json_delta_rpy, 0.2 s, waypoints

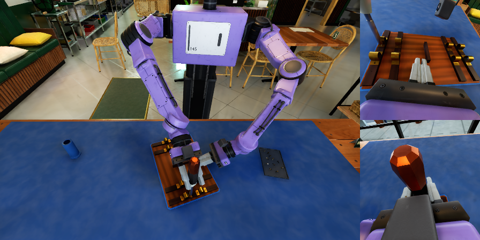R 733 -24 134, 79 37 -49, 42 -91 -1, 35. L 589 -5 31, 22 -85 -47, -97 -26 0, 4. Base. Camera 989 -58 634, -74 -5 -68, -9 100 2

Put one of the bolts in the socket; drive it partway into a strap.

{"right": {"position": {"x": -0.4, "y": 0.6, "z": -1.6}, "grip": 0.28}, "left": {"position": {"x": -0.5, "y": -0.4, "z": 0.1}, "grip": 0.08}}
